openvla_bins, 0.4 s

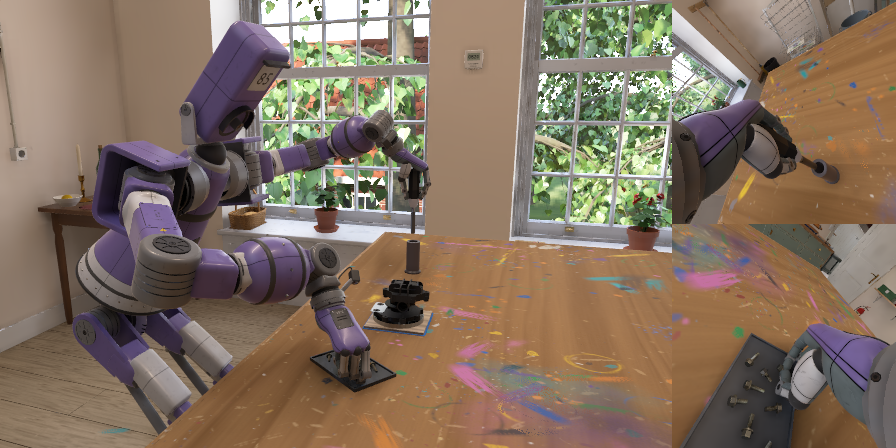R 30 286 974, 1 97 23, 48 19 -86, 0, tips 18 40 105, 19 54 107, 7 44 64, -10 42 56. L 223 -84 1535, 0 96 28, -99 5 -15, 22, tips 15 -27 124, 24 -64 125, 7 -63 126, -10 -43 56. Base. Camera 1256, -1 -97 -22

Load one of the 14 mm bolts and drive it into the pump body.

128 128 128 128 128 128 0 128 128 128 128 128 128 128 128 128 128 129 127 128 128 128 128 128 128 19 128 128 128 128 128 128 128 128 128 128 128 128 128 128 128
